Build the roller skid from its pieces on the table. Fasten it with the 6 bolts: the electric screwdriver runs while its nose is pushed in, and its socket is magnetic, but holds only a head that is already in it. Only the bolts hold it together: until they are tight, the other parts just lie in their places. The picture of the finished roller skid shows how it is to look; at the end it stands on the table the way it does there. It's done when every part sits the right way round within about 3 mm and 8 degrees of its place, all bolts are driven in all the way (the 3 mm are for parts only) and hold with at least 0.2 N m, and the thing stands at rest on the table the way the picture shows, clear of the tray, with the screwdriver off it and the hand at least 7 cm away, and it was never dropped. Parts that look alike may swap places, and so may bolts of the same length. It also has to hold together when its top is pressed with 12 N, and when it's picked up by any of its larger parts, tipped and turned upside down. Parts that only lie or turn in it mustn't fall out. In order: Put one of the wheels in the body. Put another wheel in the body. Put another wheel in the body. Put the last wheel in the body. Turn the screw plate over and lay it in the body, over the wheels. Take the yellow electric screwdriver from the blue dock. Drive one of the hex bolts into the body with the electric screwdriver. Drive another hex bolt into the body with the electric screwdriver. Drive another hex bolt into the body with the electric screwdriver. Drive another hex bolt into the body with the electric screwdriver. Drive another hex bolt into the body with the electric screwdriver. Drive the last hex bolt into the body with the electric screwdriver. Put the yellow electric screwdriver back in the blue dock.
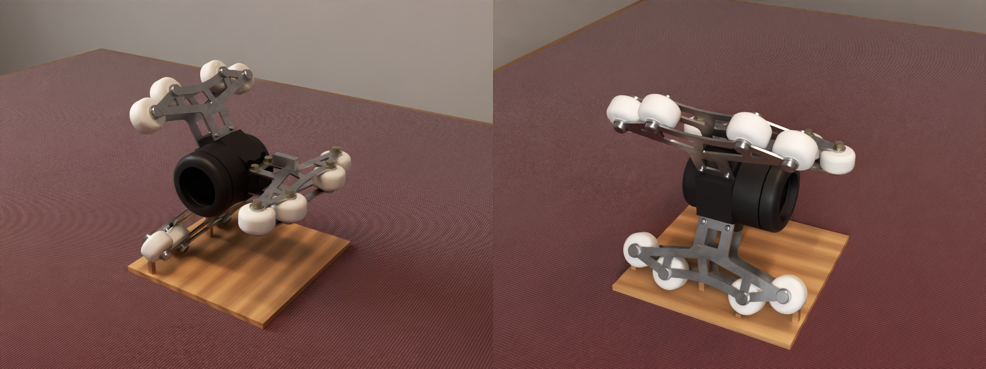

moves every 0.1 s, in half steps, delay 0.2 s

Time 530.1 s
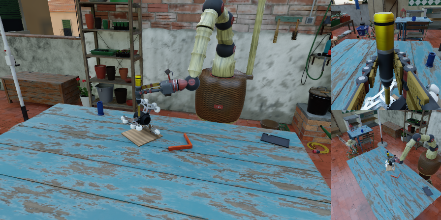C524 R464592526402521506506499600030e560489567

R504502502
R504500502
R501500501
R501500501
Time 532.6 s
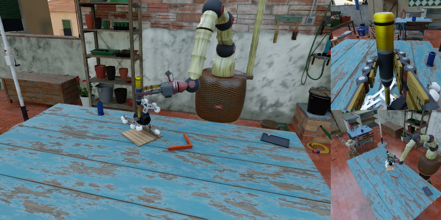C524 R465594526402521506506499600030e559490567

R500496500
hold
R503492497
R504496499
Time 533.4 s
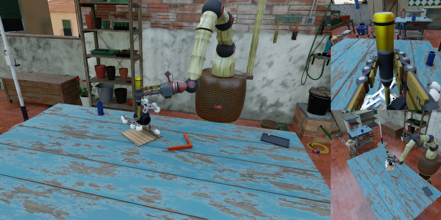C524 R464595525402521506506499600030e559491566

R504498504
R501498501
hold
R501496501
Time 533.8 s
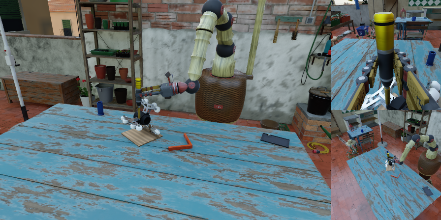C524 R464596526402521506506499600030e559492566

hold
hold
hold
R503496500e504514504
R503498500
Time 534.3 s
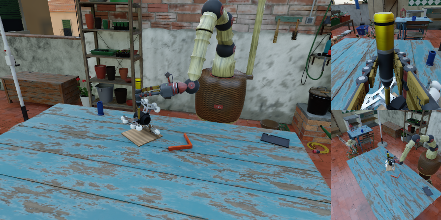C524 R464596526402521506506499600030e559492566

R504500502
R503502500
R503504500
R503506500
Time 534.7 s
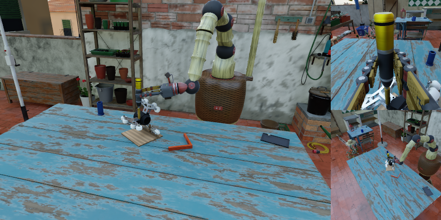C524 R464596526402520506506498600030e560493567

R503508500
hold
R501506501
hold
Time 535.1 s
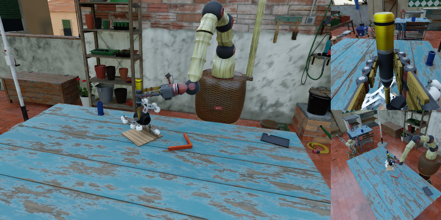C524 R465597525402520507506498600030e559494566

hold
R500506503
hold
hold
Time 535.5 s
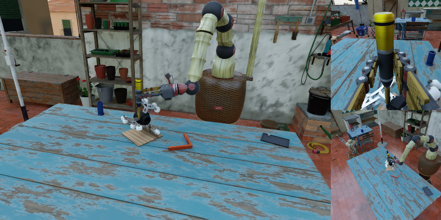C524 R464597526402520507506498600030e559494566

hold
hold
hold
hold
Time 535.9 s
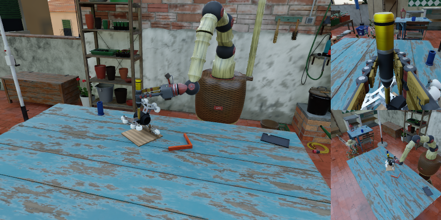C524 R464597526402520507506498600030e559494566

hold
R501504501
hold
R501504501
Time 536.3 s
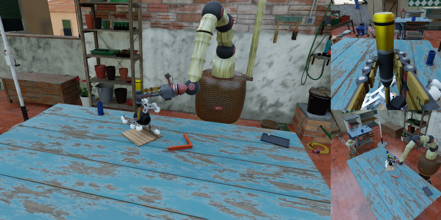C524 R464597526402520507506498600030e559494566

R501506501
hold
hold
hold
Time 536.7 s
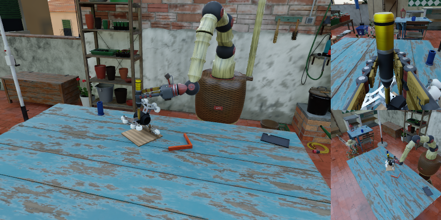C524 R464598526402520507506498600030e559494566

R501504501
hold
R503504503
hold
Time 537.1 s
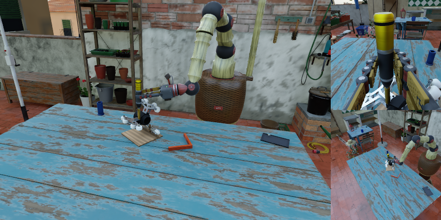C524 R464598526402520507506498600030e559495566

R501504501
R501506501
hold
hold
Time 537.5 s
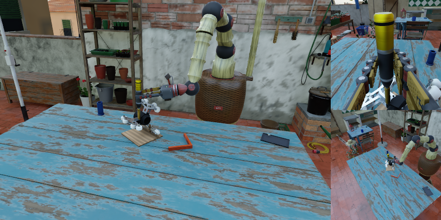C524 R464598525402521506505498600030e559495566

hold
hold
hold
hold
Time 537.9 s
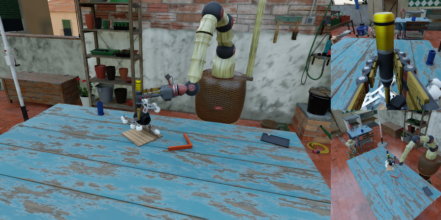C524 R464598526402520507506498600030e559495566

hold
hold
hold
hold
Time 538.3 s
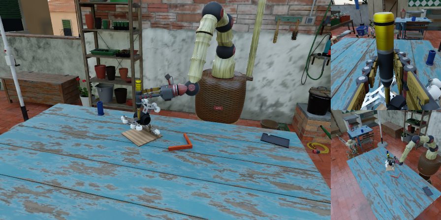C524 R464598526402520506506498600030e559495566

hold
R500500503
R500494503
R500490503
R501486501
R501478501
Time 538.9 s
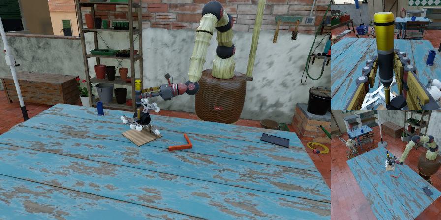C524 R464597526402521506506498600030e559494566

R501468501
R504466502
R506472503
R504480502
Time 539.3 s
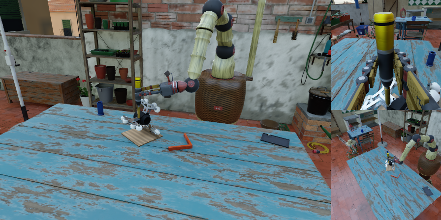C524 R464593526402521506506499600030e560490568

R503484500
hold
hold
hold
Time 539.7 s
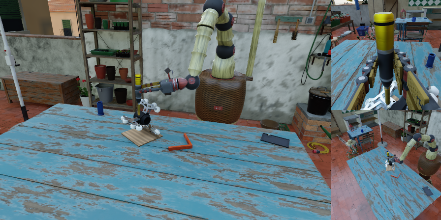C524 R464590525402521506506499600030e561489569

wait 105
R501488501
R504478502
R510458502500498500500
R514436503
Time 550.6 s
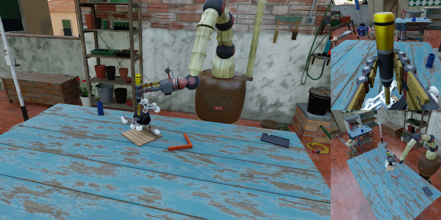C524 R464589525402521506506499600030e561487570

R525414504500496500500
R542406505500496500500
R561410504500496500500
R575424502500494500500
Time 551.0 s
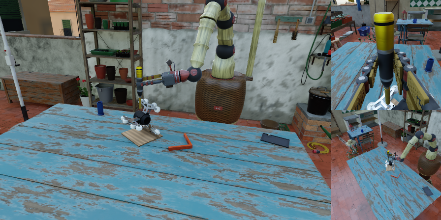C524 R468575526402521503503499600030e568475578

R583442502500494497500
R589454502500494497500
R592468502500494497500
R590478504502494496500
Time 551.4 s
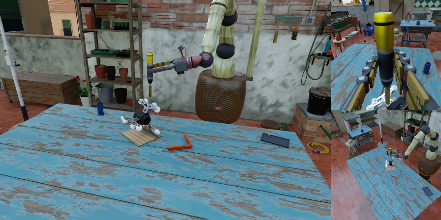C524 R485561527403523499499499600030e581464588

R589488505502494493500
R590494504500494492500
R590500504502494490500
R590506504502494490500
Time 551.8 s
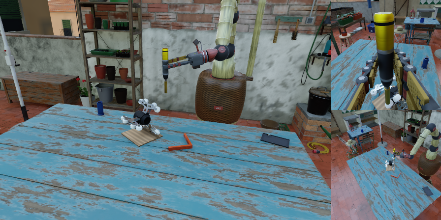C524 R504557527404527494493499600030e591458595

R588512504502494490500
R586516502503494489500
R585516501503496486500
R583516502504496483500
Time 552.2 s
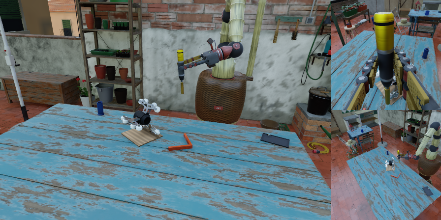C524 R524559528406534490488498599030e599455600

R582520501504496483500
R582524501504496483500
R581530499505496482500
R578534496506496480500
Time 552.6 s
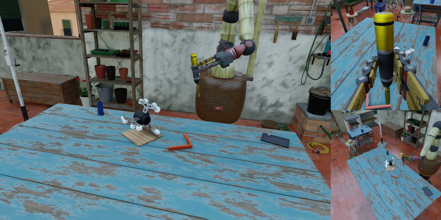C524 R542564527411545488485497599030e604454602

R575536496505496479500
R574538497507498478500
R572540496507498478500
R571544492507498478500
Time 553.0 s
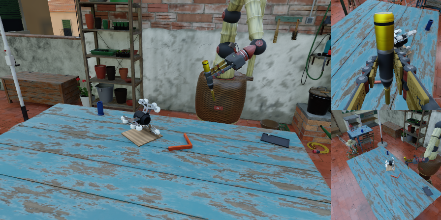C524 R559572526419557488482495598030e609454602

R570548493507498478500
R572550496507498475500
R572552499507500475500
R572556499508500476500
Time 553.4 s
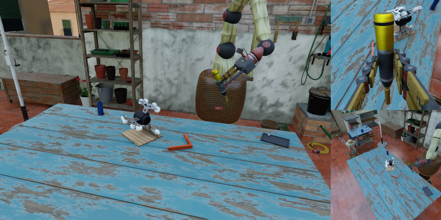C524 R574583525429570490480493598030e612455598

R572562496510498475500
R571566494508500473500
R571570497507500475500
R571572500507500475500
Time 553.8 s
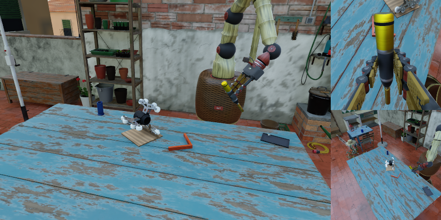C524 R590596524443582495478490597030e616459590

R568574503507500475500
R564578504508500476500
R558586504508502476500
R551592502507502475500
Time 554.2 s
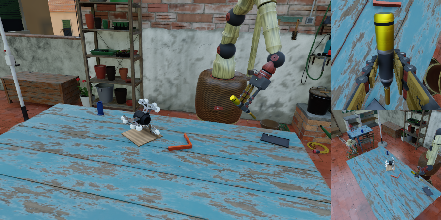C524 R605613523458591500476489596030e620466581

R535590500507502475500
R518580502505500479500
R507558502503500486500
R501536504502500493500
